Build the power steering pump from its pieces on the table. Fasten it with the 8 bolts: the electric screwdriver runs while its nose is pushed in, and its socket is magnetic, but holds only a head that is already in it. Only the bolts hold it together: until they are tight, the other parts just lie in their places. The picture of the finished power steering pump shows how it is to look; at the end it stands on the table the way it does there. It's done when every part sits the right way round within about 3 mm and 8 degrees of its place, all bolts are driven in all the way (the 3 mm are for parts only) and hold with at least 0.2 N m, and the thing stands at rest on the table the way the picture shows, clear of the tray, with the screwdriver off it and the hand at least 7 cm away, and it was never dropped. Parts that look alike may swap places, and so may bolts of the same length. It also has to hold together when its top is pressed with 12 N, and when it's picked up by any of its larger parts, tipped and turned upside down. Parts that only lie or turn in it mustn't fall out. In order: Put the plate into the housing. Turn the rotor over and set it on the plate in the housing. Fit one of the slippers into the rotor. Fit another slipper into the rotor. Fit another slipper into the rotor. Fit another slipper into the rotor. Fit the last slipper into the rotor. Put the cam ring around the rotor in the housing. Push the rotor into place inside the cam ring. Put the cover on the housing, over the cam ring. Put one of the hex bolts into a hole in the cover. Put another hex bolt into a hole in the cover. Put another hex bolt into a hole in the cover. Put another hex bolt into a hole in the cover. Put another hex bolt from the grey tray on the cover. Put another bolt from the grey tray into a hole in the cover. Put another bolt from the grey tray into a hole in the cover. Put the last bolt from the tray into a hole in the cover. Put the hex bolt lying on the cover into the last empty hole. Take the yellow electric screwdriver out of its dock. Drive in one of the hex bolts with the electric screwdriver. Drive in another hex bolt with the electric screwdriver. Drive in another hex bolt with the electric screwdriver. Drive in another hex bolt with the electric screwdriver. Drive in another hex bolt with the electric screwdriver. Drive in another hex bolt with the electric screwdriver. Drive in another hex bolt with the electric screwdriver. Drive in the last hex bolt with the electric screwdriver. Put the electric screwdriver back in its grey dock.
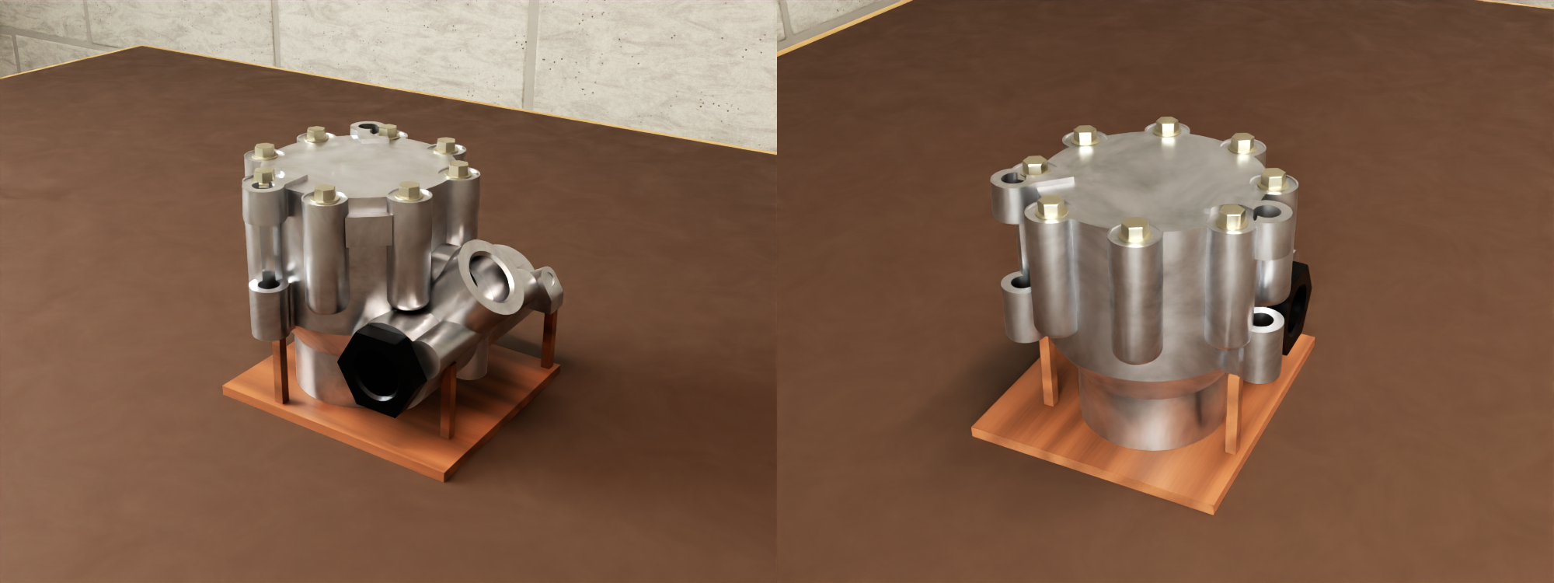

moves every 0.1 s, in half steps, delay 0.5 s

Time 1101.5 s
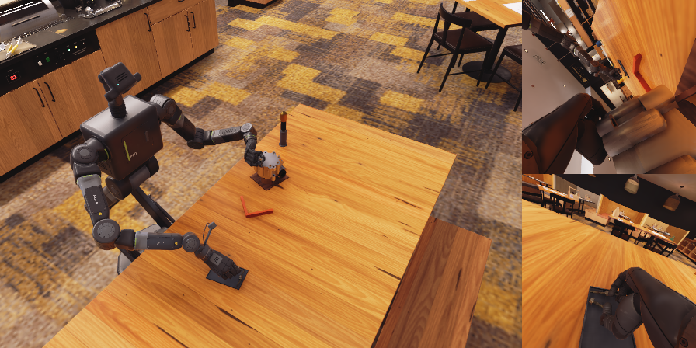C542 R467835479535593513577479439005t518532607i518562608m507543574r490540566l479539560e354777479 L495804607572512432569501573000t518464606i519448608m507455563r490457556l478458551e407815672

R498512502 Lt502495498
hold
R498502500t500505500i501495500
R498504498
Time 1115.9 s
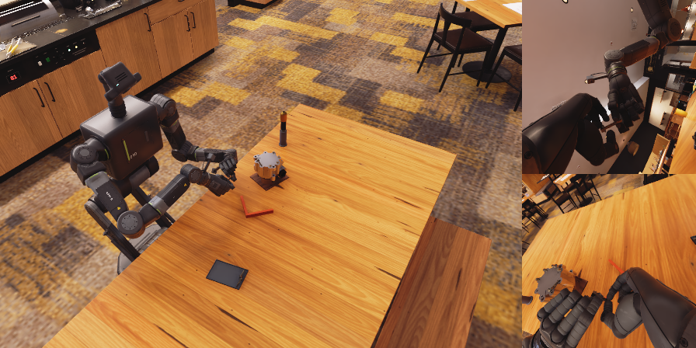C542 R458799572524558578575541447000t518537606i519553608m507545563r490543556l478542551e372782494 L461795571541514410542585532009t517470607i518437608m506456574r490460566l479461560e389823657

Li500505500
Lt500498500i500505500
Ri501496498 Lt500499499i500501499
Li501503498l500500499
Lt501497497i501505496m500500497r500500497l500500498
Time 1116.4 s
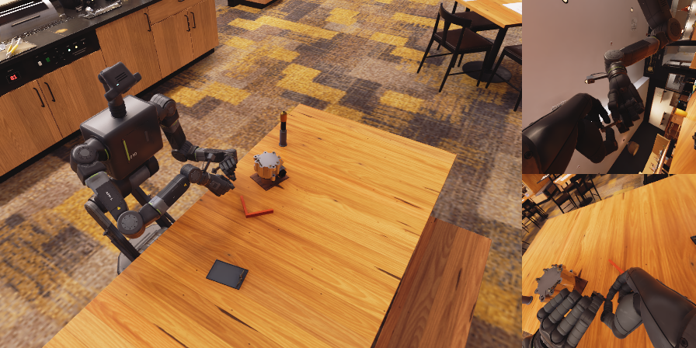C542 R458799572524558578575541447000t518537606i519553608m507545563r490543556l478542551e372782494 L461795571541514410542585532000t517465607i519443608m506456574r490460566l479461560e389823657

Li501505497l501500497
Lt501496498i501505498m500500497r500500497
Rt501504498 Lm500500497r500500497l501499497
Lm500500497
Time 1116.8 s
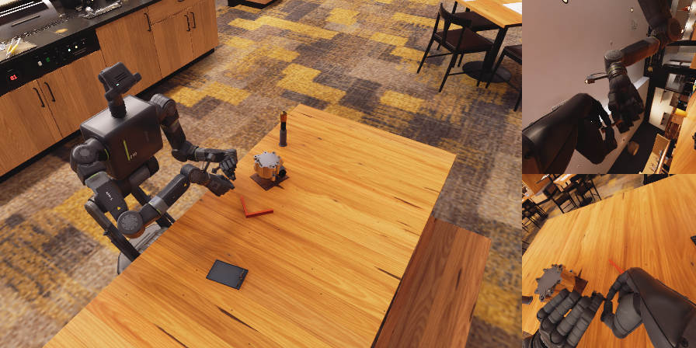C542 R458799572524558578575541447000t518537606i519553608m507545563r490543556l478542551e372782494 L461795571541514410542585532000t517464607i519446609m506456574r490460566l479461560e389823658

Lm500500497r500500497l500500498
Lt500496498m500500497r500499497l500500498
Lm500500497l500500498
Lm500500497r500499498l500499498
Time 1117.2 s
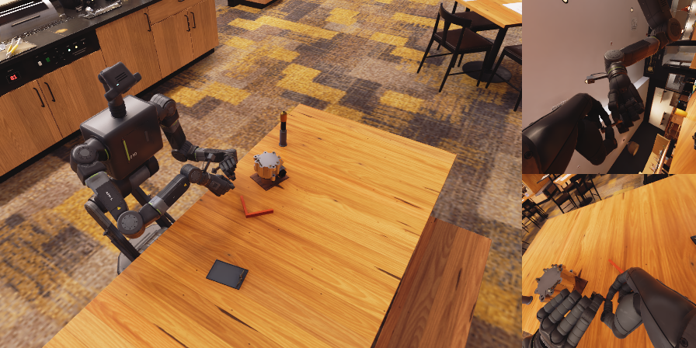C542 R458799572524558578575541447000t518537606i519553608m507545563r490543556l478542551e372782494 L461795571541514410542585532000t518464606i519448608m506456570r490460563l479461557e389823657

Lm500500497r500499498
Lm500499498l500499499
Lr500499499l500499499
hold
Lr499499499l500499499
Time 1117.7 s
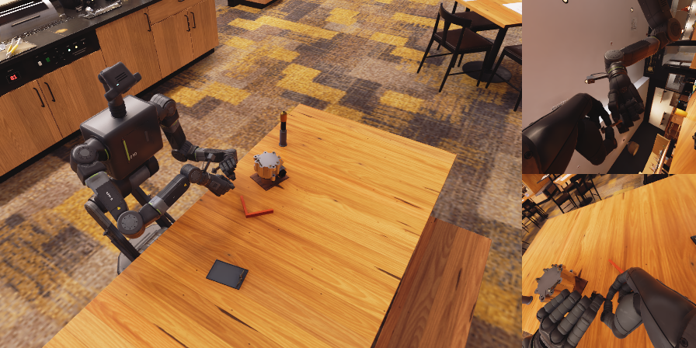C542 R458799572524558578575541447000t519537606i519553608m507545563r490543556l478542551e372782494 L461795572541514410542585532000t518464606i520448608m506456564r490459558l479460552e389823658

Lr499499499
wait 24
Lt501496499
hold
hold
hold
hold
hold
hold
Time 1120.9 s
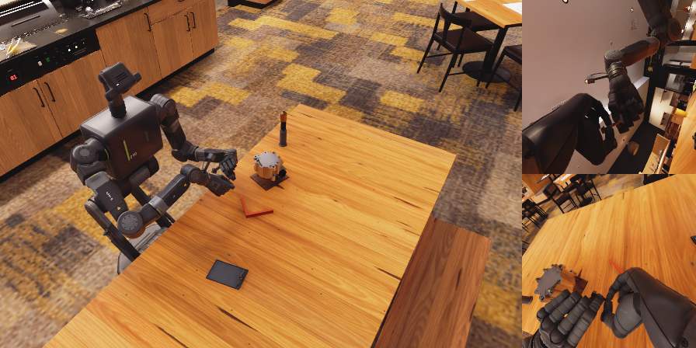C542 R458799572524558578575541447000t519537606i519553608m507545563r490543556l478542551e372782494 L461795572541514410542585532000t518464606i519448608m506455563r490457556l478458551e389823658

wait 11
Rt500503499i500497499
Rt500501500i500499500
Rt500499500i500501500
Rt500498500i500502500
Rt500497500i500503500 Lt501495498i501505497
Rt500497500i500503500
Rt500493501i499509500m500499503r500498502l500499502
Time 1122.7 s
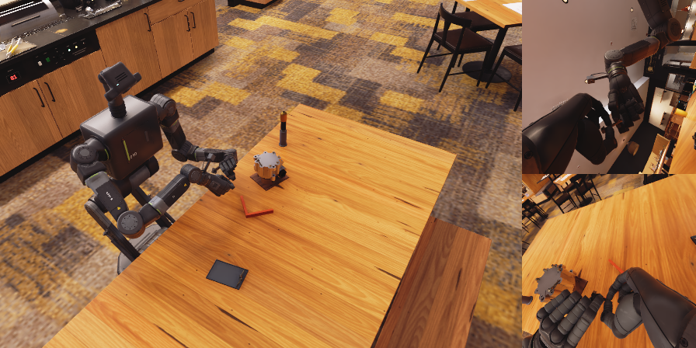C542 R458799572524558578575541447000t518537606i519553608m507545563r490543556l478542551e372782494 L461795572541514410542585532000t518463606i519448608m506455563r490457556l478458551e389823658

Rt500495501m500500506r500499504l500499503
Rt499498500i499505499m500500506r500497504l501498505
Rm499500506r500499505l500499503
Rm499499505l501498503
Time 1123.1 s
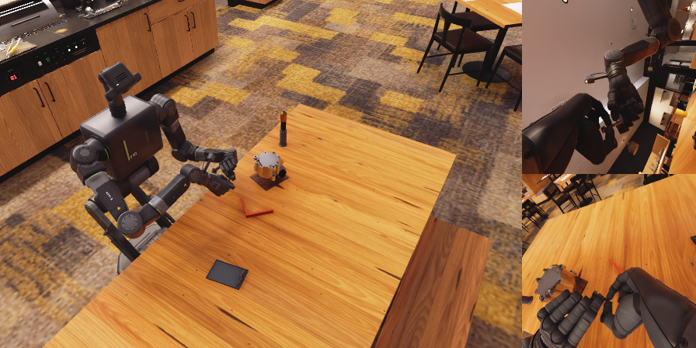C542 R458799572524557578575541447000t518535606i519555608m507545563r490543556l478542551e372782494 L461796571541514410542585532000t518463606i520448608m506455563r490457556l478458551e389823657

Rr500500504l501499503
R498498498m500500502r500500502
R498496496r500500502l500500502
R496490490r500500502
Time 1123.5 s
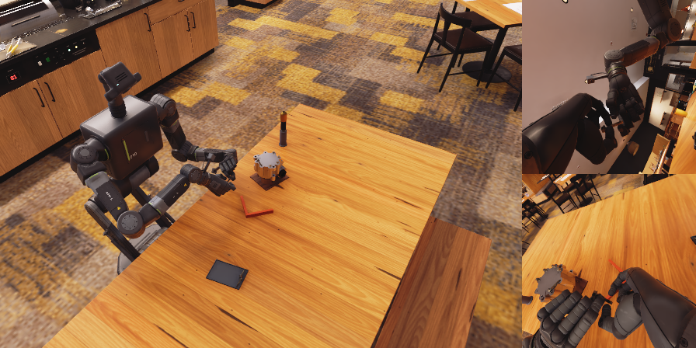C542 R458799572524558578575541447009t518530607i518563608m507544569r490541560l478540555e372782494 L461796571541514410542585532000t518463606i520448608m506455563r490457556l478458551e389823657

R493484480
R489476469 L498498502
R486468457 L494496510e497498514
R488468447498500500500t500501500 L493490520502498500500
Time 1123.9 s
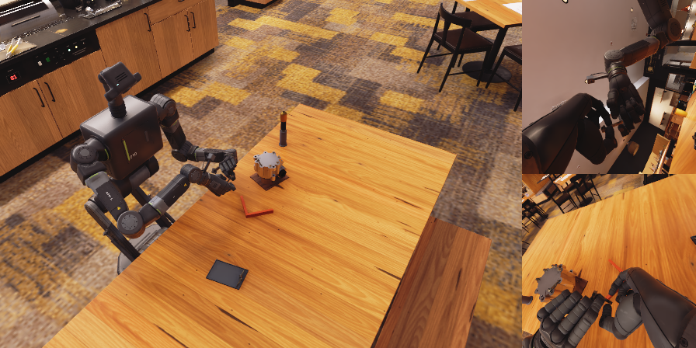C542 R458799572524558578575541447008t517530606i518563608m506543574r490540564l479539558e372782494 L461795571541514410542585532000t518463606i520448608m506455563r490457556l478458551e389823657

R495488440492498500500t500503499i500497499m500500499r500500499l500500499 L501480526506492502500
R503510434488496497500t501505498i501496498m500500497r500500497l500500497 L513472531514484505500
R510522420484494495500i501496498m500500497l501500497e471482471 L520464535518478507500
R512524408480494495500t500503499m500500497r500500497l501501497 L524458539522474507500
